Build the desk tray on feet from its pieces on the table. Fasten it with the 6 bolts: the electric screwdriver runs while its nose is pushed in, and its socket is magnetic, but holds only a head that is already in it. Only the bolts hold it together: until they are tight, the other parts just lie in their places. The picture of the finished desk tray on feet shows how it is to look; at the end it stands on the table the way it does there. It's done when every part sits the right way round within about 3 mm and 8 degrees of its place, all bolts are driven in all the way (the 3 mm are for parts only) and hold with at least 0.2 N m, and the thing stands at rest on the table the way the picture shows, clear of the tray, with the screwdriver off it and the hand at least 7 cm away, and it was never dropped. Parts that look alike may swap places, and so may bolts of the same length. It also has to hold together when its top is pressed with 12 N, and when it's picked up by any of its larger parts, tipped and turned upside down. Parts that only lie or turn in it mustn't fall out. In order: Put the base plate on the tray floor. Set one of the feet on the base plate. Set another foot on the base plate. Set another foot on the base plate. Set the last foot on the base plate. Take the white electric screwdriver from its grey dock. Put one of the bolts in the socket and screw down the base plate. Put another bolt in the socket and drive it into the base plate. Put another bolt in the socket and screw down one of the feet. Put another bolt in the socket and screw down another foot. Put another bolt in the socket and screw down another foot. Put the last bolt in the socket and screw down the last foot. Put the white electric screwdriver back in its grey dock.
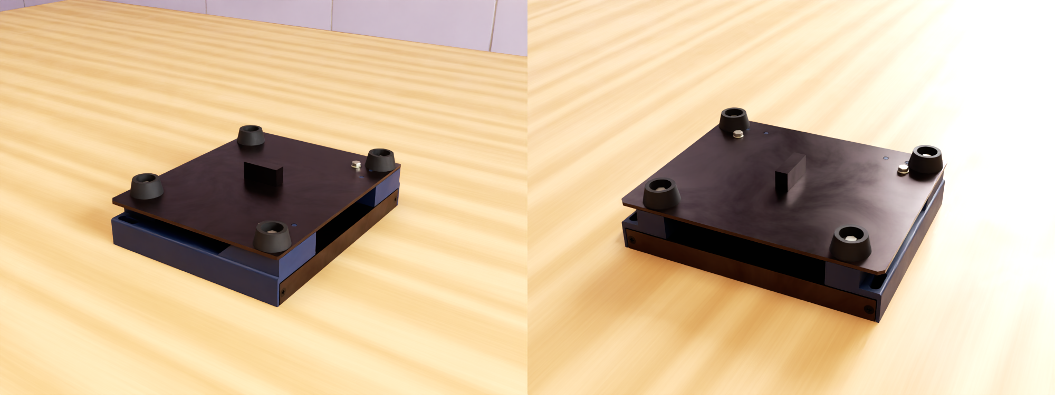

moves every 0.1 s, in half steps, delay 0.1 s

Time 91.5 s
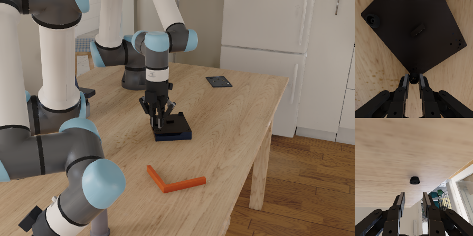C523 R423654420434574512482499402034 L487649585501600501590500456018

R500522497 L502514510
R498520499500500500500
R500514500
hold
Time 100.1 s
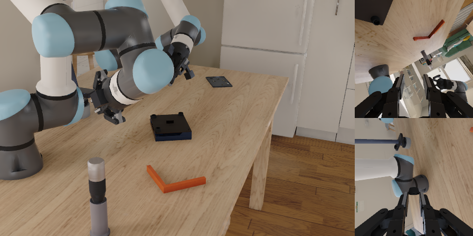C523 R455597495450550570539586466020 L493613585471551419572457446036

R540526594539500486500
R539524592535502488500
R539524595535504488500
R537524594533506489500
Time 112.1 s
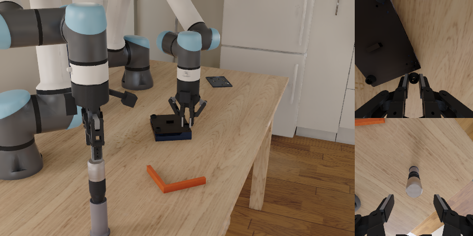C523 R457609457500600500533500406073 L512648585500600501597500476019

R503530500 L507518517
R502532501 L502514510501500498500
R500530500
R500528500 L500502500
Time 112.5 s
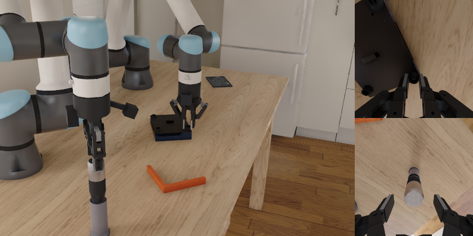C523 R458616457500600500533500406073 L513651589501600501597500476019

R500526500
R500524500
R500526500
R500522500
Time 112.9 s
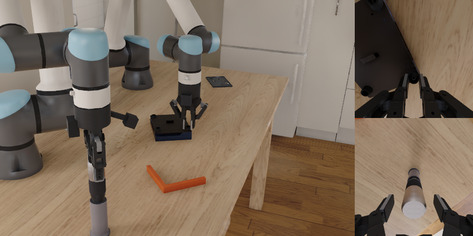C523 R458622457500600500533500406073 L513651589501600501597499476019

R500518500
R500514500
hold
R500502500499500502460
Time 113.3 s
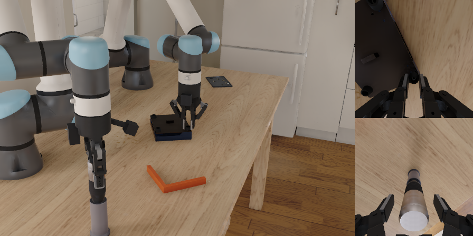C523 R458625457500600500533500406073 L513651589501600501597500476019

R500500500499500502460
R500500500500500500460
R500500500500500500460
R500500500500500500490
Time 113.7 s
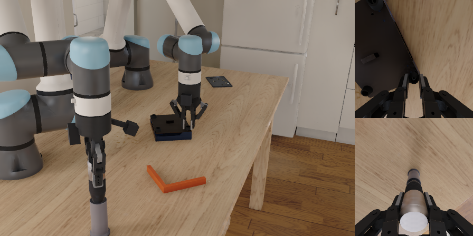C523 R458625457499600499533500406037 L513651589501600501597500476019

R500500500500500500490
R500500500500500500490
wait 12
L500504500
L500508500
L500508500
L500508500
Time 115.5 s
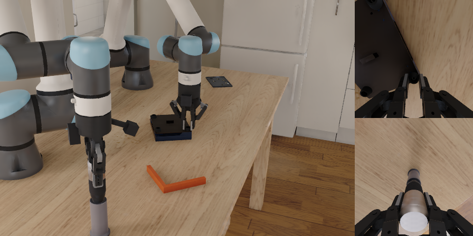C523 R458625457499600499533499406037 L513652589501600501597500476019

L500506500
hold
L500508500
hold
L499508502
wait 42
L499508502500500500515
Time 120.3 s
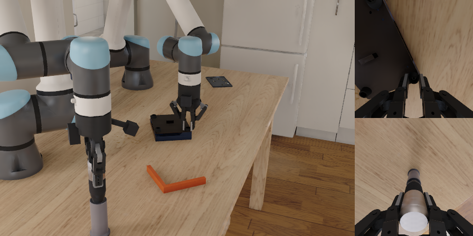C523 R458625457499600499533499406037 L513652589501600501597499476019

hold
hold
L503502500
L501498498
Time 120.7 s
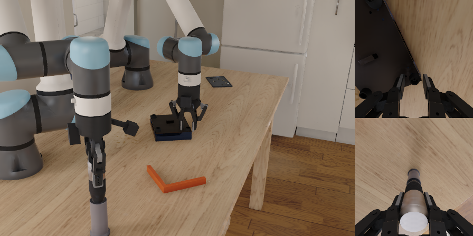C523 R458625457499600499533499406037 L513653589501600501597500476035

L501490498
L500474500500498500476
L497452503500494500500
L498438509500490500500
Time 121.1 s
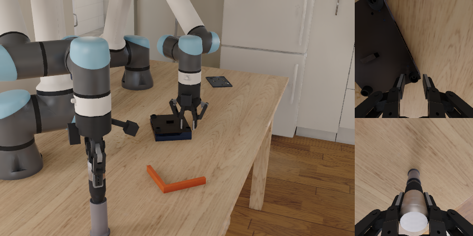C523 R458625457499600499533499406037 L513651589500600501597500477034

L501434520502484501500
L507440538502478501500
L512456556500476500500
L521474574500474500500
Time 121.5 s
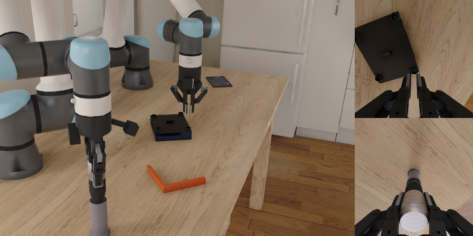C523 R458625457499600499533500406037 L513637593500600501599500489010

L530492587502474501500
L533502596502476501500
L535504600503476500500
L533504598503476500500
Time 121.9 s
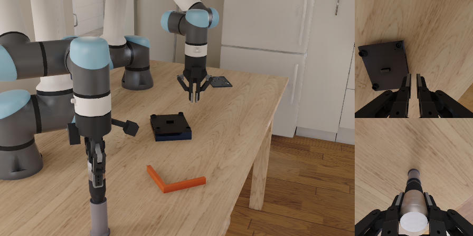C523 R458625457499600499533500406037 L519634612500600500600500508010

L532506600501474498500
L531506599501474498500
L531506599502476501500
L532504597502476501500
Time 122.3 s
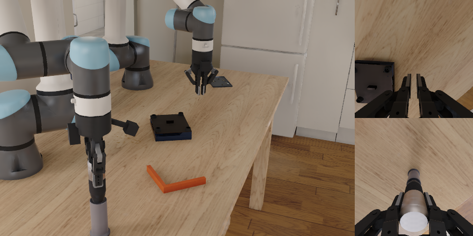C523 R458625457499600499533500406037 L526635634500600500596500527010

L532502597503476500500
L533502598503476500500
L535502597503476500500
L533504596501474498500
